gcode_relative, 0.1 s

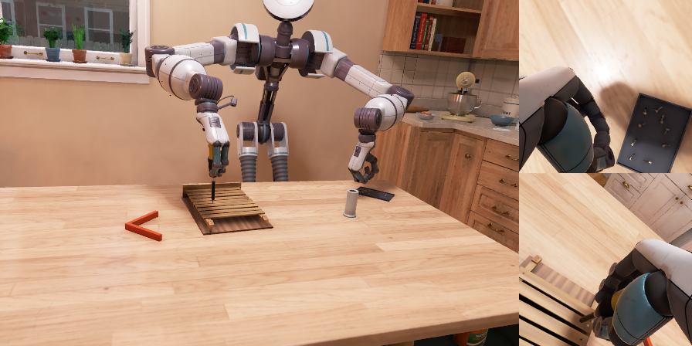R 849 -461 178, -13 -5 -99, 99 9 -13, 20, tips 22 39 153, 33 78 155, 9 80 154. L 711 198 86, 0 68 -73, -7 73 68, 0, tips 24 -50 133, 28 -64 135, 9 -54 88. Base. Camera 2050 -702 539, -91 30 -29, 29 96 8

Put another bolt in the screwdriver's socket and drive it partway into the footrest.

T1 G91 G1 X0.1 Y-3.3 Z-5.8 A0.0 B0.0 C0.0 S5.4
T2 G91 G1 X-2.5 Y2.0 Z-3.1 A-3.1 B2.5 C-0.9 S0.0
